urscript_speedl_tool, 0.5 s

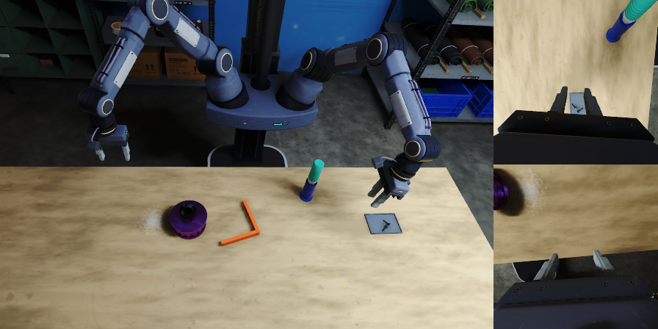R -358 835 693, 0 100 0, -100 0 -5, 68. L 466 826 567, -23 97 -9, 5 11 99, 32. Base. Camera 987, 6 77 63, 100 -8 0

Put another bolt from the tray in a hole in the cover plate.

speedl(in_tool([0.000, 0.000, 0.000, 0.00, 0.00, 0.00]), a=5) # right
rq_move(97) # right
speedl(in_tool([-0.199, 0.030, 0.067, -0.29, -0.27, 1.22]), a=5) # left
rq_move(182) # left
set_base([0.000, 0.000, 0.000])
